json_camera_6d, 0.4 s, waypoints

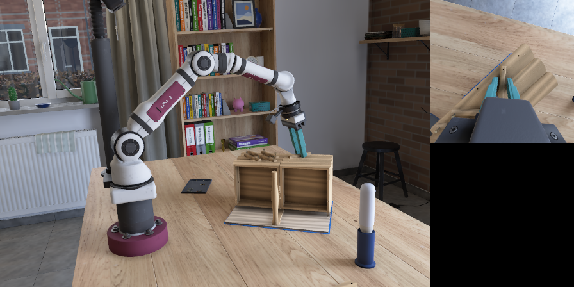R 283 29 1259, 29 90 32, 40 19 -90, 20. Camera 523, -6 -97 -23
{"arm": {"position": [0.283, 0.029, 1.259], "rotation": [0.869, -0.392, 0.302, 0.399, 0.194, -0.896], "gripper": 0.020}}

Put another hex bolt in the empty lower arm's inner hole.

{"arm": {"position": [0.279, 0.015, 1.260], "rotation": [0.874, -0.392, 0.289, 0.387, 0.199, -0.900], "gripper": 0.020}}
